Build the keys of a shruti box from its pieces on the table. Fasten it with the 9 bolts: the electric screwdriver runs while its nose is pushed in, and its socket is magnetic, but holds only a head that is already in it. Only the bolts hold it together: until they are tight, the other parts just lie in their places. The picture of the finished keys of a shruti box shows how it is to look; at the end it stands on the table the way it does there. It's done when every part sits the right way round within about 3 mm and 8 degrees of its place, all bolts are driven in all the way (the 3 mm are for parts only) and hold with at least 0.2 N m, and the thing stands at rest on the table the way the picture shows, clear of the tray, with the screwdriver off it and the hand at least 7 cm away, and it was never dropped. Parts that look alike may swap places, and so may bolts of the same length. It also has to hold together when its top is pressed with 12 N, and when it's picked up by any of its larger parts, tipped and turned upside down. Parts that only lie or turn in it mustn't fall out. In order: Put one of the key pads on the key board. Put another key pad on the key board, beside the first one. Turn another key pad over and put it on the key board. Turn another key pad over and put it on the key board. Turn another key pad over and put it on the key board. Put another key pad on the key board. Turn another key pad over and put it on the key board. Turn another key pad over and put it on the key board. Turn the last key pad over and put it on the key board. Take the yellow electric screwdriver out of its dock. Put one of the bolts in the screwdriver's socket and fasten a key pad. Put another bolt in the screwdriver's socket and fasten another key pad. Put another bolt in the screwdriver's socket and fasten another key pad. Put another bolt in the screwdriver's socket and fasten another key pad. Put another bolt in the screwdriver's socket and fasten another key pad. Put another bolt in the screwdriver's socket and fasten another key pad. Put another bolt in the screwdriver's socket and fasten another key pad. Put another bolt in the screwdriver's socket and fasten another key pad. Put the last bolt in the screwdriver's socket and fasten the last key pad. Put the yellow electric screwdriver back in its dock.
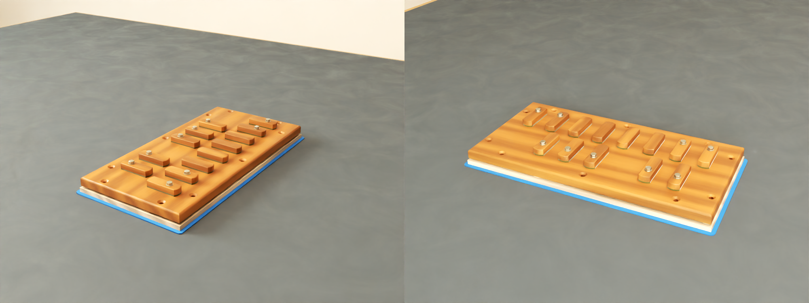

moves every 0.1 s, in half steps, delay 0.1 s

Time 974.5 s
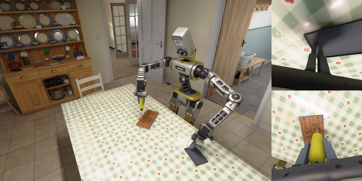C528 R505678522500600498406500534032e516622594 L594729442464593510474501404006e668644469

L500504500
R499500502 L500504500
L500504500
R500500500 L500504500
R498500499 L500504500
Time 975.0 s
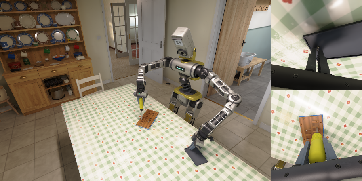C528 R505680523500600498406500534032e516623595 L594731442464593510474501404006e668645469

L498504499
R500500500
L499502502
hold
R500500500 L500504500
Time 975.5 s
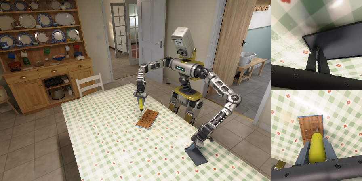C528 R505680523500600498406500534032e516623595 L594732442464593510474501404006e667645469

hold
R500502500
R500502500
hold
hold
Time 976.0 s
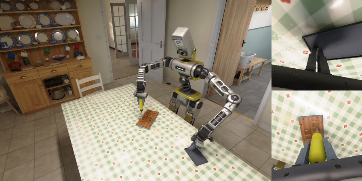C528 R505681523500600498406500534032e516624595 L594732442464593510474500404006e667646469

L500502500500500500494
hold
hold
hold
hold
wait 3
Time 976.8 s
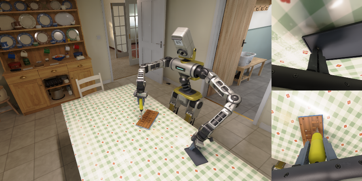C528 R505681523500600498406500534032e516624595 L594732442464593510474500404001e667646469

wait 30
L500500500
R500502500 L501488502
R500506500 L501474504499502502500
R502508501 L489468516496520505500
R502508501 L476470535491542510500
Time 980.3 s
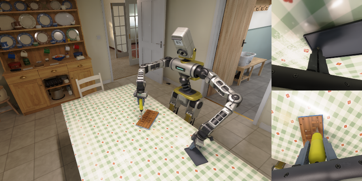C528 R505682523500600498406501534032e516624595 L594729443464593510473500404001e669644469

R500508500 L464476554485560517500
R498512499 L461484566481572522500
R498514499 L459490571478576525500
R500512500 L459492571475576528500
R499512502 L458490573475576530500
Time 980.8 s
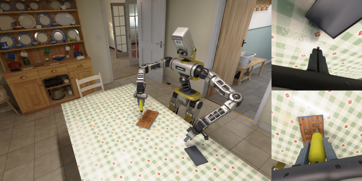C528 R505683523500600498406501534032e516625594 L585723457457588519428480434001e669643469

L457488571473576530500
R500512500 L455490570472574532500
L452492574471572535500
L454490574469570537500
L456486575468568539500
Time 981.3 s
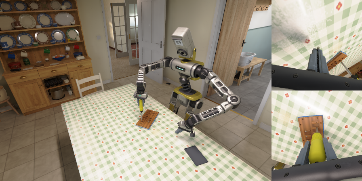C528 R505683523500600498406500534032e516625594 L573721476449580531416446502001e667649471

R500512500 L456486573468568541500
L459488571465566542500
L459490570463564543500e477524506
R500512500 L459492570463562543500
L457492571462560545500
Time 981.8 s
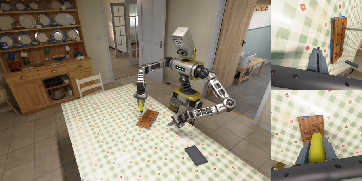C528 R505684523500600499406500534032e516625594 L561718496442571541462433563001e662656473

R500512500 L457492571462558547500
L458490569461556549500
L458490569461556551500
L459490571460554553500
R499512502 L461488572460548553500
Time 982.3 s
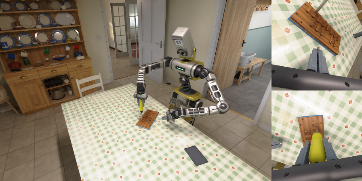C528 R505684523500600499406500534032e517625594 L550715516437560550531460586001e654665477

L469488558467538543500
L478492540477526531500
L488498520487514517500
L496500507
hold
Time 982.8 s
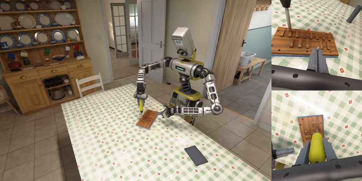C528 R505684523500600498406501534032e516625594 L542712529434552555564499577001e648671481

R500512500 L500500500500500500500
hold
hold
hold
hold
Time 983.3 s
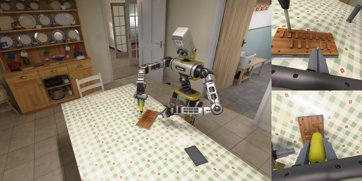C528 R505684523500600498406500534032e516626594 L542712529434551555564500577001e648671481

hold
hold
hold
R502512501
R500512500
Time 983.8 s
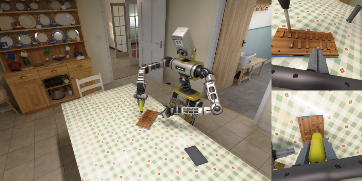C528 R505684523500600498406500534032e517626594 L542712529434551555564499577001e648671481

hold
hold
hold
hold
hold
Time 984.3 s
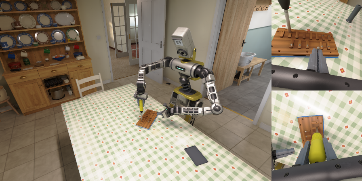C528 R505685523500600499406500533032e517626594 L542712529434551555564499577001e648671481

R498510499500500500500
hold
hold
hold
hold
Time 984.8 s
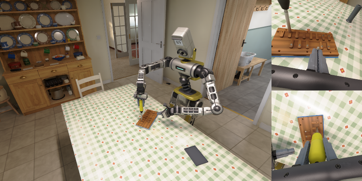C528 R505685523500600499406500534032e517626594 L542712529434551555564499577001e648671481

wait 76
R499506502
R499496502
R499486502
R498474499
R504456499
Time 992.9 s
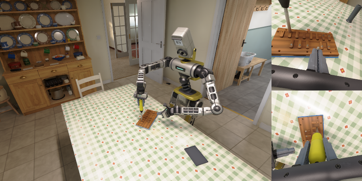C528 R505684523500600499406500534032e516625594 L542712529434552555564499577001e648671481

R520444502
R540446505
R561450511
R580454519
R590454521
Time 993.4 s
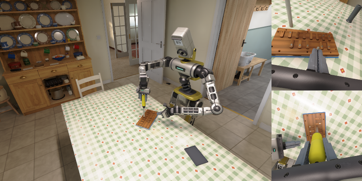C528 R513671524499600498406500534032e515619596 L542712529434552555564499577001e648671481

R590454519
R589454517
R583460515e506472493
R568476515
R547494511
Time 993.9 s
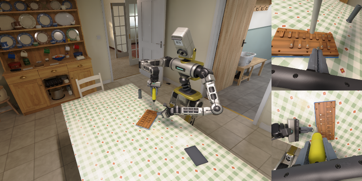C528 R536659529499600498406500534032e515613598 L542712529434551555564499577001e648671481

R523512507
R508520502
R502512501
hold
hold
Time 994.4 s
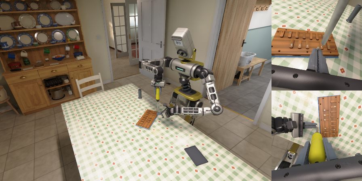C528 R543661531500600499406500534032e515613597 L542712529434552555564499577001e648672481

hold
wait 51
R499502498500510500500
R497508495500526500500
R496512493500536500500
R496514493500538500500
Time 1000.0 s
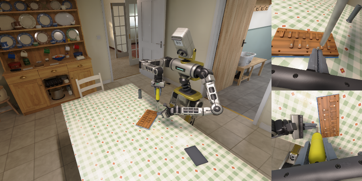C528 R542662530500600499409500542032e515613597 L542712529434552555564499577001e648672481

R497510495500528500500 L500498500
R501506498500514500500
R502504501
R500504500
R498502499500502500500
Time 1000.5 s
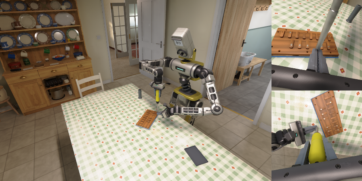C528 R542665529499600499420500560032e516615596 L542712529434552555564499577001e648671480

R496500499502508501500
R498500499502514501500
R501500498500516500500
R502502501500514500500
R504502501500514500500
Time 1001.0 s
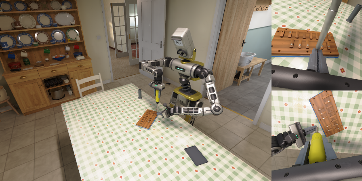C528 R542665529499600499425500567032e516615596 L542712529435552555564499577001e648671481

R503502503500514500500
R501502504500514500500
R497500503500516500500
R496500501501516498500
R498498499501500498500
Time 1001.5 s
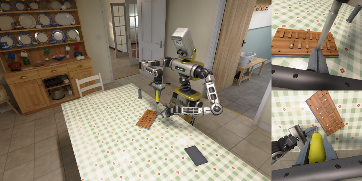C528 R542666529499600499435500576032e516614596 L542712529434552555564499577001e648671480

R501498498500476500500
R503498497500462500500
R503498497500456500500
R502498499498470499500
R499500502498494499500
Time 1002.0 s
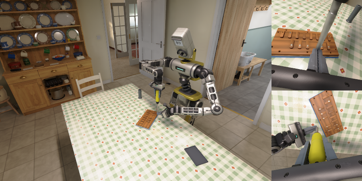C528 R542666529499600500421500561032e516615596 L542712529434551555564499577001e648671480

R499500502
R500500500500504500500
hold
hold
hold
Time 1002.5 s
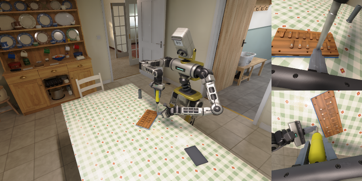C528 R542666529500600499420500559032e516615596 L542712529434551555564499577000e648671480

hold
hold
R500498500498500499500
hold
hold
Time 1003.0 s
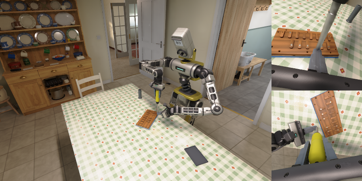C528 R542666529500600499420500559032e516615596 L542712529434552555564499577000e648671480

hold
hold
hold
hold
hold
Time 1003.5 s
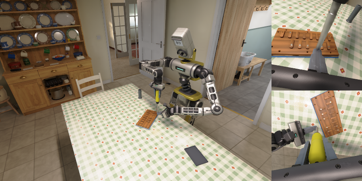C528 R542666529500600499420500559032e516615596 L542712529434552555564499577000e648671480

hold
hold
hold
hold
hold
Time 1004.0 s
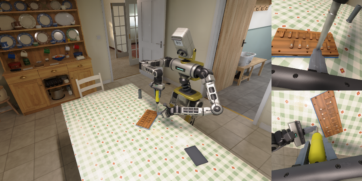C528 R542666529500600499420500559032e516615596 L542712529434552555564499577000e648671480

hold
hold
hold
hold
hold
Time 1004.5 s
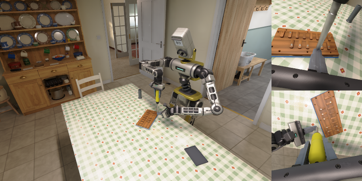C528 R542666529499600499420500559032e516615596 L542712529434551555564499577000e648671480

hold
hold
hold
hold
hold
